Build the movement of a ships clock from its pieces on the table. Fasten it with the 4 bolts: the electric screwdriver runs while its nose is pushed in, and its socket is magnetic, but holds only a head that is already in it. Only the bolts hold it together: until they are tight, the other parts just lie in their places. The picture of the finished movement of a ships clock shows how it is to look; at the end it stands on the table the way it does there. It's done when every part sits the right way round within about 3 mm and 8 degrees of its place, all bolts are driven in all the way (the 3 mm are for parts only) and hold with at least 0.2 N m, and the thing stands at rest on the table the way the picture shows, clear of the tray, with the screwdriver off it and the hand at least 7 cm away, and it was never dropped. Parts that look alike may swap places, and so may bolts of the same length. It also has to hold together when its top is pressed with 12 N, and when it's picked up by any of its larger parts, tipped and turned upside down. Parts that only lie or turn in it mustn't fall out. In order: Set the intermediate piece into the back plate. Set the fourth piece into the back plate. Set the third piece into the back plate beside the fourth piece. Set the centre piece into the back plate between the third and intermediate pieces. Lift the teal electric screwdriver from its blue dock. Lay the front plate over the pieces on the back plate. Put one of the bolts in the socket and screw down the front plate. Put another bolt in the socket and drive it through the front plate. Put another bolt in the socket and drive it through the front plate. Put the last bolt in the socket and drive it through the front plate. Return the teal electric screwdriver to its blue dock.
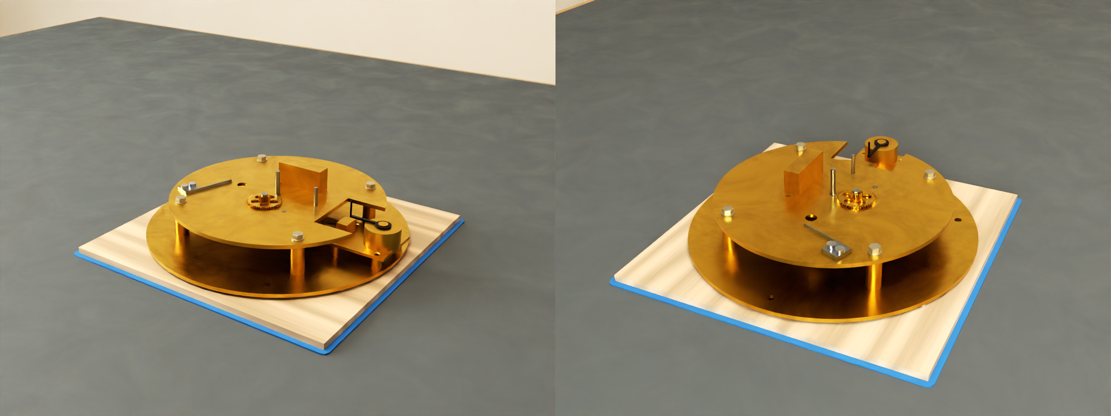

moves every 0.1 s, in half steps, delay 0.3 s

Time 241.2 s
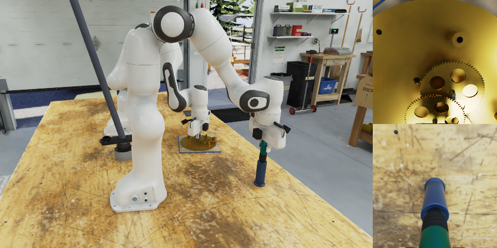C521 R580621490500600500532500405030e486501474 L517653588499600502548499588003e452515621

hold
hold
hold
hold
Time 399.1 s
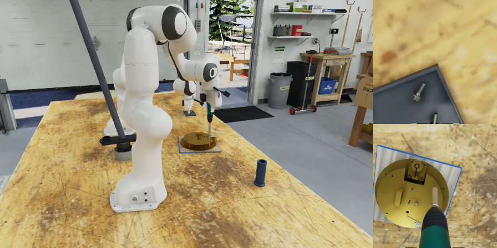C521 R532609576503600501532500405030e475501487 L505659711500600500486500401011e453518666

R498512499 L500506500
R498516499 L501506498
R498516499 L500506500
R496518498
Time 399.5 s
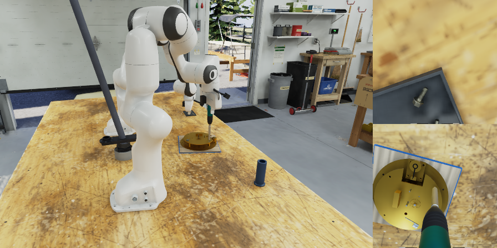C521 R532611575503600501532500405030e475501488 L505660711500600500487500401011e454519666

R496518500 L499506502
R497520501 L501504503
L499504502
hold
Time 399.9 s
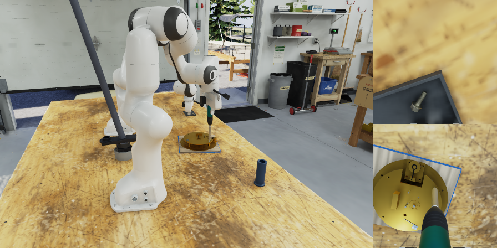C521 R532611575504600501532499405030e476501488 L505661711500600500487500401011e454520667

L498500499500500500489
hold
R498504499
hold
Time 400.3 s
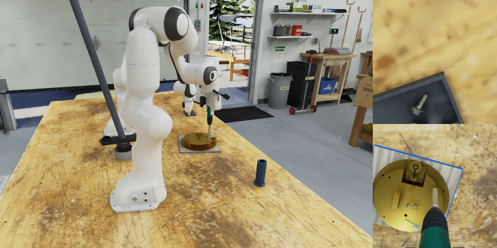C521 R532613576504600501532500405030e476501489 L505662711500600500487500401011e454520667

hold
hold
hold
L500498500
